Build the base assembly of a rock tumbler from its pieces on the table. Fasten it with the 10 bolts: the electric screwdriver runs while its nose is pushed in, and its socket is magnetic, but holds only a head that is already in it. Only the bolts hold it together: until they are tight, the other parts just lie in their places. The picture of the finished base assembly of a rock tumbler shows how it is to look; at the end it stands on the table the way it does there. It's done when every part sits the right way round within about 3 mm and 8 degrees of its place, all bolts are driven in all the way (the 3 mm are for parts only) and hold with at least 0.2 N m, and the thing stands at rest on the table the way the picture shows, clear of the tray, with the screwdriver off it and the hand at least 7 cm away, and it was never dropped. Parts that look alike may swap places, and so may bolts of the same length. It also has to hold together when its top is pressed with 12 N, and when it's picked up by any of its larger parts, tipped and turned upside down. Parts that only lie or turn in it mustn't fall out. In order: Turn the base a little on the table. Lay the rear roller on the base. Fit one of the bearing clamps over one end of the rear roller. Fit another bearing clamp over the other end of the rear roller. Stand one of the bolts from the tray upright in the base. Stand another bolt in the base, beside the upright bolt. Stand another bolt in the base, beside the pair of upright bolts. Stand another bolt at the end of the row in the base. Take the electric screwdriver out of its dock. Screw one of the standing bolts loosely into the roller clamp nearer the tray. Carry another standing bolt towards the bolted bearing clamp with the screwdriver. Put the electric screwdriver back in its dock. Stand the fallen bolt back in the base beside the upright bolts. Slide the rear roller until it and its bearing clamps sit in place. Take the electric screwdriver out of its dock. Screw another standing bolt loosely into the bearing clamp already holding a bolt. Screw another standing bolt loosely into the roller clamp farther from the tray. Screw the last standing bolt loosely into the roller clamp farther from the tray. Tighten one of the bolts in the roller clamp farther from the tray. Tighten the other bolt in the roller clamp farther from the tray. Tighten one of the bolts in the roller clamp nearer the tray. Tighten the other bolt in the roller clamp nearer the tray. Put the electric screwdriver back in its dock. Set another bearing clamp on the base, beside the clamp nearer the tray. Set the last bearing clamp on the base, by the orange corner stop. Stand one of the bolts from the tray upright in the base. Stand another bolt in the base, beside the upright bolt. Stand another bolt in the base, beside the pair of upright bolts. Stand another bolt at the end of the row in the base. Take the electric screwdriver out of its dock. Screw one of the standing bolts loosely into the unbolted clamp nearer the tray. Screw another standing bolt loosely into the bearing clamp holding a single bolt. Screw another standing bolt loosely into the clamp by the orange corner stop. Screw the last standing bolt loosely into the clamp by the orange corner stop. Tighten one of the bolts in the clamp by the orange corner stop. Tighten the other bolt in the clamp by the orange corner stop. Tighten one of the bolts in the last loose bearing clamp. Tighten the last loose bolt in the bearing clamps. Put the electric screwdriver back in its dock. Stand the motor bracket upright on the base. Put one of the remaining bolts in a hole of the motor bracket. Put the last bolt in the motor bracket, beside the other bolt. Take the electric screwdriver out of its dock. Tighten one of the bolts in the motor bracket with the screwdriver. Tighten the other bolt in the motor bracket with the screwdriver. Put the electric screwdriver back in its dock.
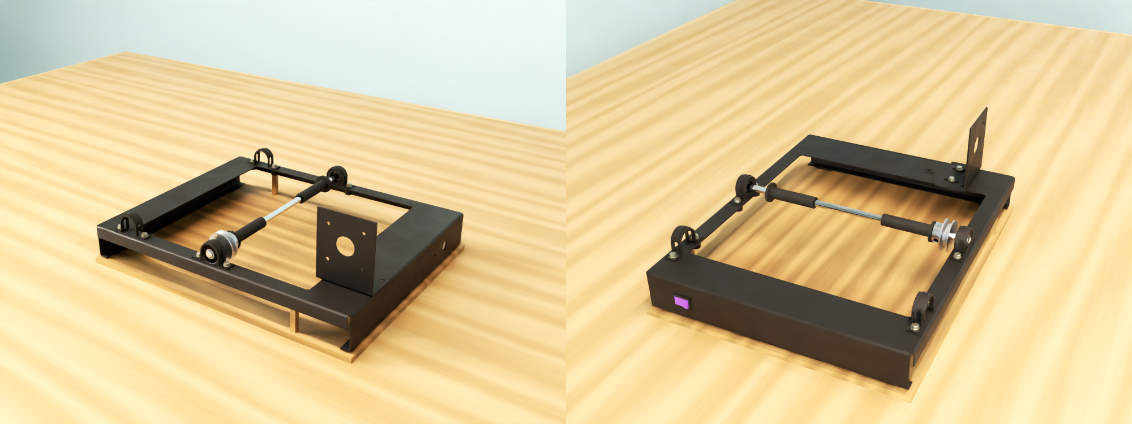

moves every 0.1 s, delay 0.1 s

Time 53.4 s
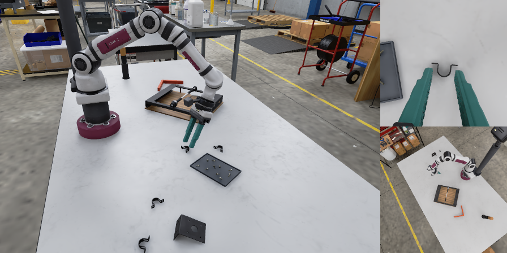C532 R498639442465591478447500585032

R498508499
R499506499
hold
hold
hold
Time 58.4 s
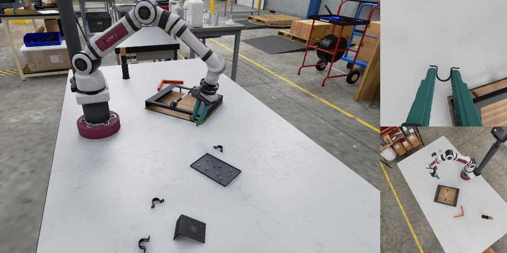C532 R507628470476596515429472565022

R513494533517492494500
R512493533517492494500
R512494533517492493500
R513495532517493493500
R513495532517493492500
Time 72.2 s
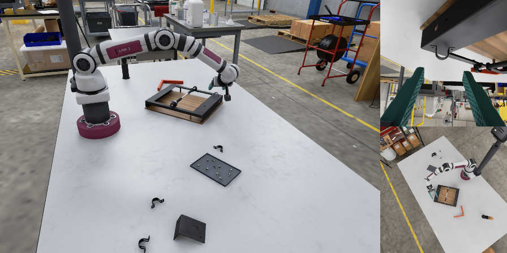C532 R532621537488562578401497487056

R499495501481497500500
R499496502481498499500
R499497502481499498500
R499498501481500498500
R499499501481501498500
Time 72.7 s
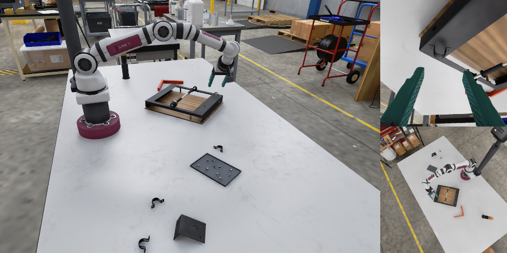C532 R532618538486585551401494484056

R499500502481502497500
R499502502481502497500
R498504501482502496500
R499506501482503495500
R499506502483503495500
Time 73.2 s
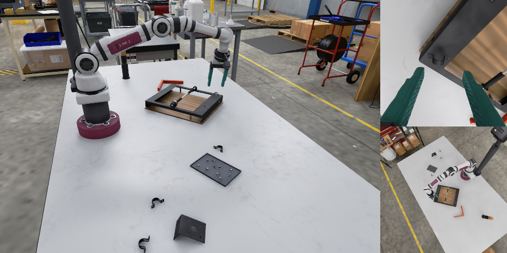C532 R531619538493598520401495490056

R499506502485503495500
R500504501491501496500
hold
hold
hold
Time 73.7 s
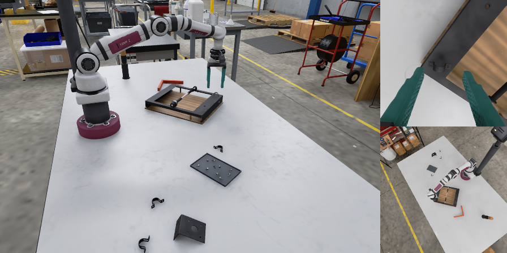C532 R531621539500600499400500494056

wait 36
R500500500500501500476
R501505501500502500500
R503513503500503501500
R504518504500503501500
R504517503500503500500
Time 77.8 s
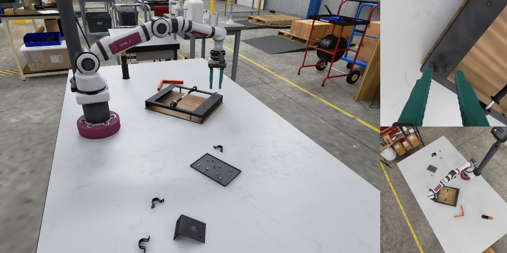C532 R531623539500600499400500496032

R502515502500503499500
R501512501
R501510501
R501508501
R500505500
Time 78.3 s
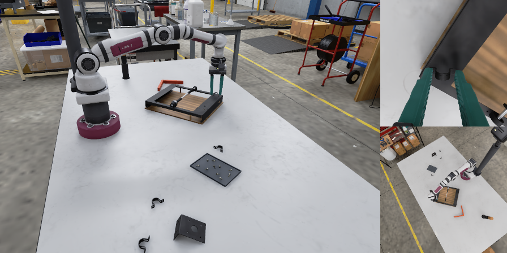C532 R532631540500600499400500500032

R500502500
hold
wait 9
R500500500500500500494
hold
hold
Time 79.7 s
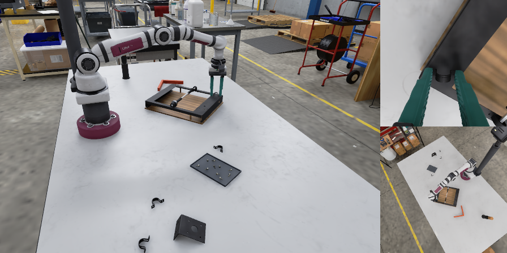C532 R533632540500600499400500500032

R500500500500500500494
hold
R500500500500500500494
hold
hold
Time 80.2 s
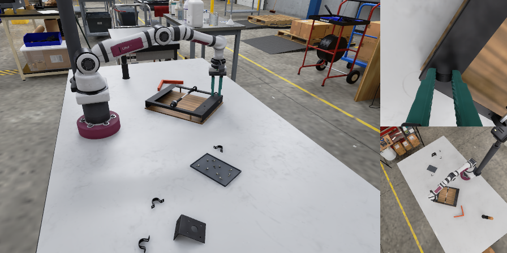C532 R533632540500600499400500500022

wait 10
R500499500
R498494499500501501500
R495488497
R489485492499502502500
R482486488498504503500
R473488483497506503500
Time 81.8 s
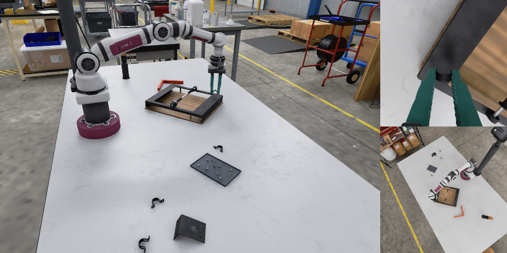C532 R530628539499600499400499502022

R466490479497508503500
R461492477498509502500
R458493477498510502500
R456494475499511501500
R454495474499512501500
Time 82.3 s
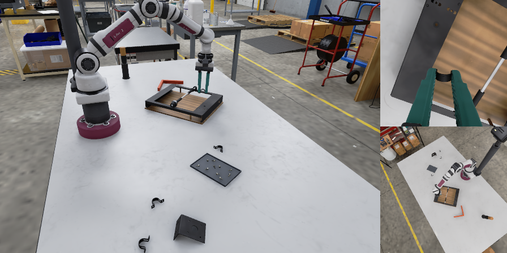C532 R513623528497600497401497516022

R454496474500512500500
R455498475500512500500
R458500477500512500500
R462502480500512499500
R471505485500509499500
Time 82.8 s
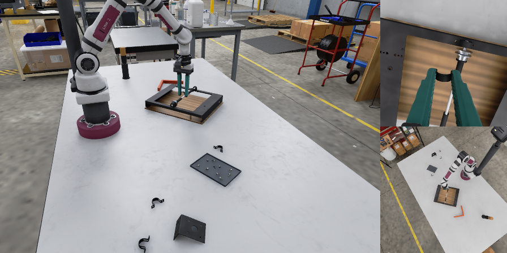C532 R490621515499600499407499537022

R480507489500506500500
R488508493500504501500
R493509497
R497506499500501500500
hold
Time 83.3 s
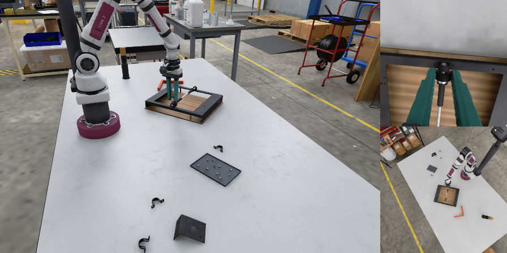C532 R480625510499600499412500547022

hold
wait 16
R500501500
R500502499
R500504499
R501505500
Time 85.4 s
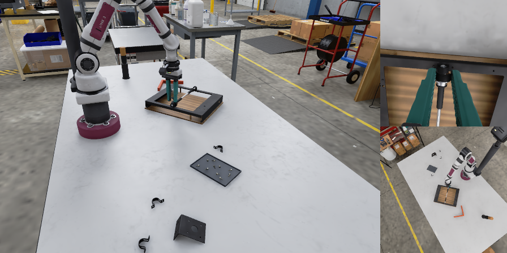C532 R480626510500600499412500547022

R501506500
R500506500
R499506500
R500504500
R500503500
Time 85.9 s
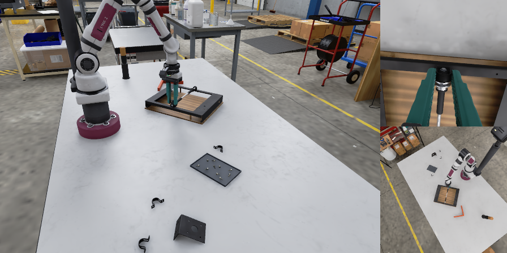C532 R480629510499600499412500547022

R500503501
R500504501
R501504501
R501503501
R501502502
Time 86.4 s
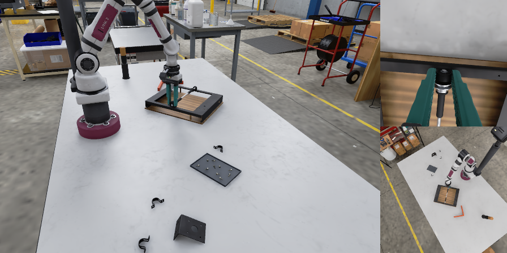C532 R480631510499600499412500547022

hold
R500501499
hold
R500502499
hold
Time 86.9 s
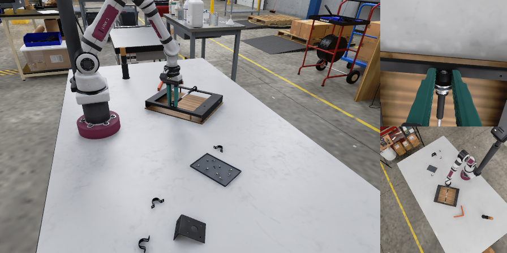C532 R480632510500600499412500547022

hold
R500501500
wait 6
R500500500500500500514
R500500500500500500510
hold
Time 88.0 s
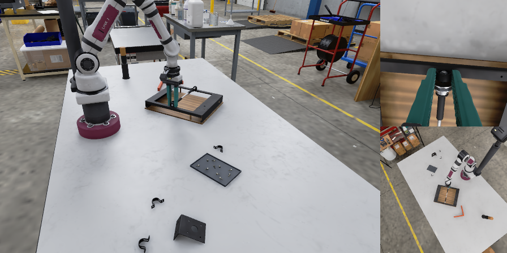C532 R480632510500600499412500547023

hold
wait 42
R500493499
R500486498500501500500
R502482496500505500500
R504483494500509500524
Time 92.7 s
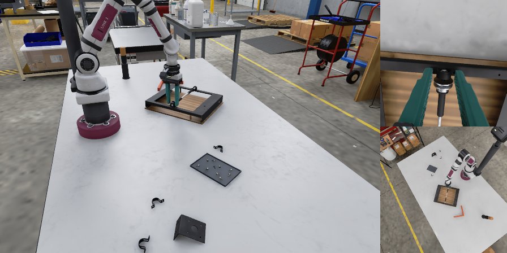C532 R480629510500600499412500548032

R506486491500514499500
R508489488500517499500
R509491488499518499500
R510492488499519500500
R510493487499520500500
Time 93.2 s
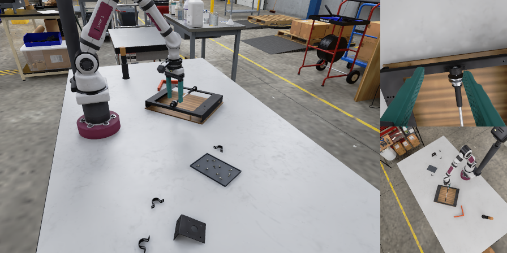C532 R483622505501600500425501566056

R509494486499519499500
R509494487499519499500
R509494487499519500500
R510495487499519500500
R510495487499519500500
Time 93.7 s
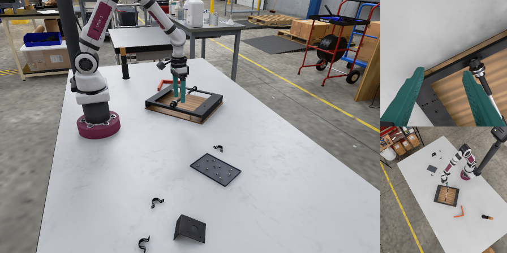C532 R489618498501600498456502590056

R510496488499519500500
R510496488499519499500
R511497488498519499500
R512497488498519500500
R511498487499519500500
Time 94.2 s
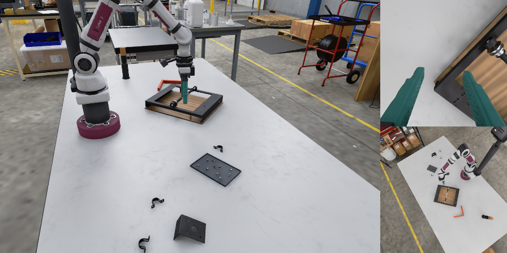C532 R494616491500600496490504599056

R510499486499519500500
R510500486498519500500
R509499487498519500500
R509499487498519499500
R510501487498519499500
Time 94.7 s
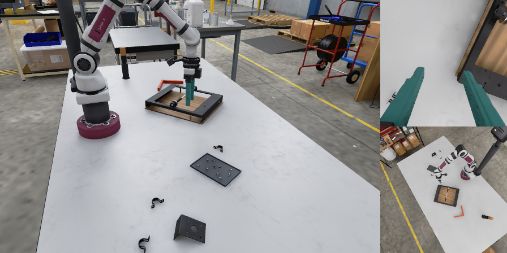C532 R500615484498600494525507597056

R510501487498519499500
R509501487498519500500
R509502486498519500500
R510501487498519499500
R510501487498519499500
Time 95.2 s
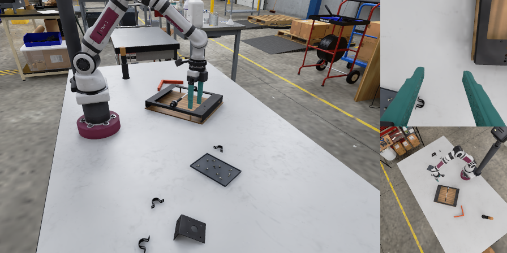C532 R505616477495600492558510581056

R510501487498519499500
R511502487498519499500
R510502486498519499500
R510502486498519499500
R510503487497519499500
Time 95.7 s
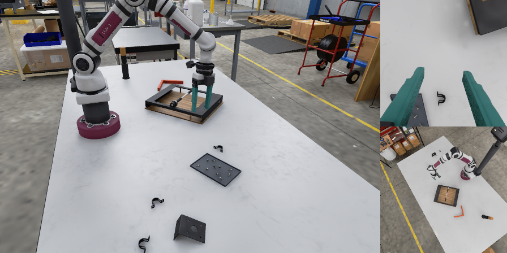C532 R510617470493599490582511555056

R509504488497519499500
R509505488497518499500
R510505488497518498500
R510505486497519498500
R510506486497519498500
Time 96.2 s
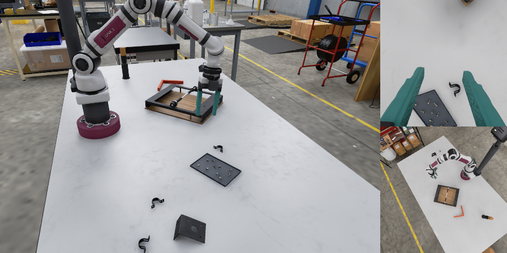C532 R516619464491599488597512523056

R510507486497519498500
R510508487497519498500
R510508486497519498500
R510508486497518498500
R510509487497518498500
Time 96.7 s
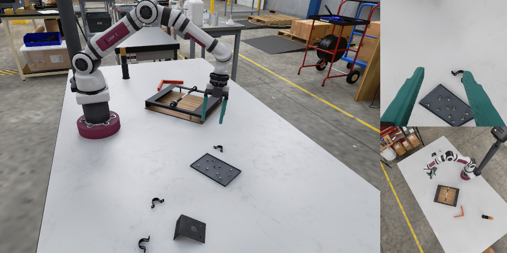C532 R521623456488598487599510487056

R510510487497519498500
R511510487497519498500
R511510487497518498500
R510511488496518497500
R510512488496518497500
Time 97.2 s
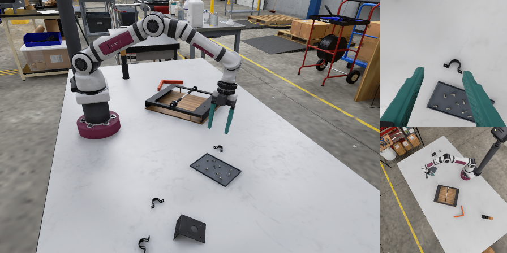C532 R526628449486598486588506454056

R509512489497516497500
R506508493498510498500
R503503497499504499500
hold
hold
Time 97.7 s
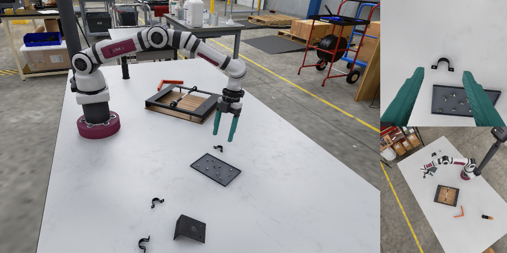C532 R530633445486598485575501434056

R500500500
hold
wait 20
R499504500500501500476
R498512499500503500500
R498517499500504500500
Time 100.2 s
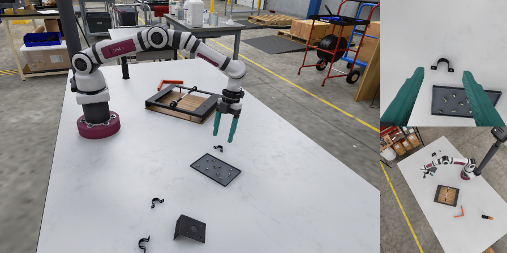C532 R530634445486598485575500434052

R498516499500504500500
R498514499500503500500
R499512498
R500510499
R499508499
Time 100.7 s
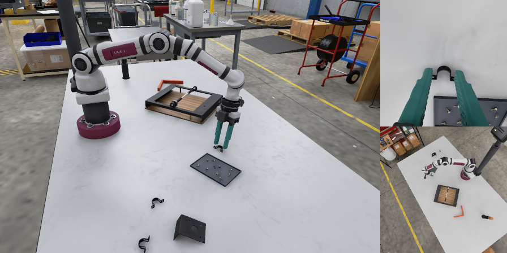C532 R529642444485598486572501430032

R499505499
hold
hold
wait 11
R501501500
R501501500500500500497
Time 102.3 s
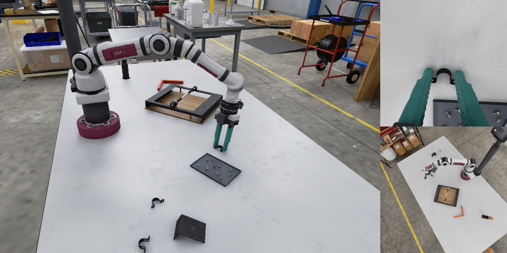C532 R529644444485598486572501430032

hold
hold
hold
R500499500500500500497
hold
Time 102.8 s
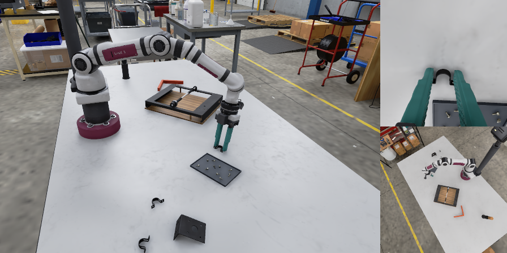C532 R529644444485598486572501430029

R500500500500500500497
hold
R500500500500500500497
hold
R500500500500500500497
R500500500500500500497
R500500500500500500497
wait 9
R500498501
R500492504501500500500
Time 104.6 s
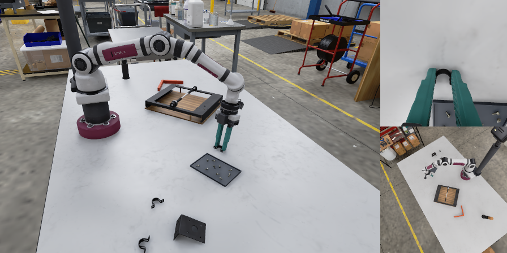C532 R529644444485598486572501430022

R499487508504498500500
R499486514508496500497
R499487520511494500500
R499489525514493501500
R499491527516492500500
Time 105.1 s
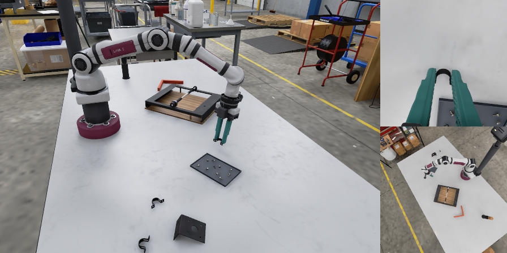C532 R528638450486599494575507435022

R499492528517492499500
R498492529518492499500
R498492530519491499500
R498493531518491498500
R498495531518492497500
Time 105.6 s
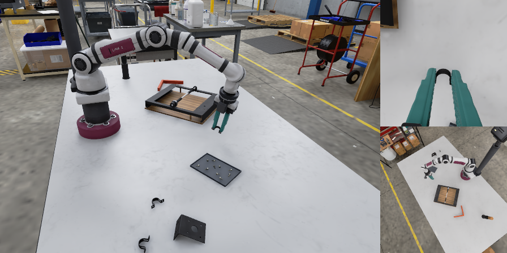C532 R528633465486596522584524452022

R497495530518492496500
R497496529519492496500
R498495528519493496500
R498495528518494495500
R497495529518494494500
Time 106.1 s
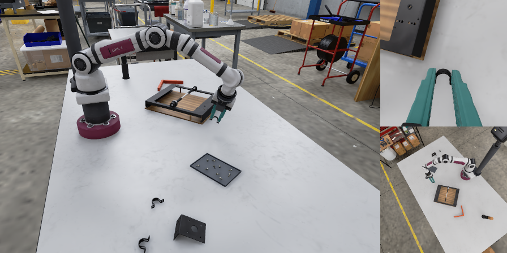C532 R526631480487586550592530473022

R499494530518494494500
R499494530519494494500
R499494530519495494500
R498494530518496493500
R498494531518497493500
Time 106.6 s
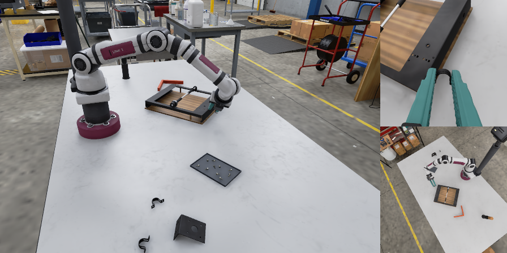C532 R526628494488569571596526491022

R498494532519497493500
R499495531519498492500
R499497531518499492500
R498497532517500492500
R498498530516501492500
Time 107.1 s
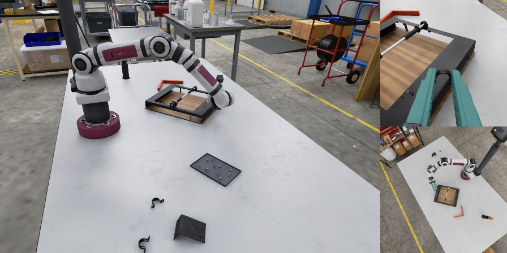C532 R525625512492541591599512503022

R499501524513501493500
R499504518510501495500
R499508511507501497500
R499509506504501498500
hold
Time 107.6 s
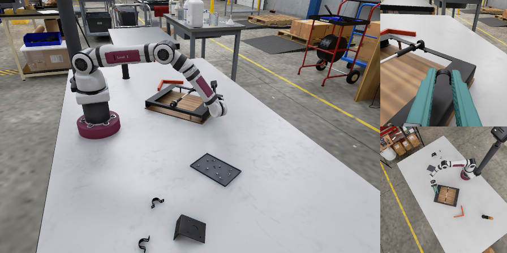C532 R524626524497522598600501503022

R499502501
hold
hold
hold
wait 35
R501502500
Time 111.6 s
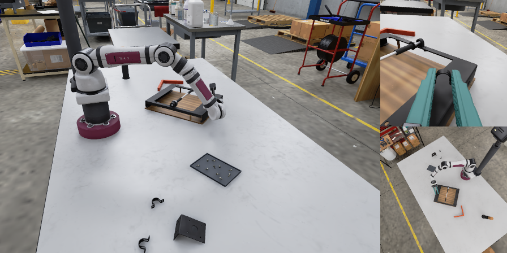C532 R524627524498521598600500503022

R501504499499499500500
R500505499
R500504499
R500504500500500501500
R500504500
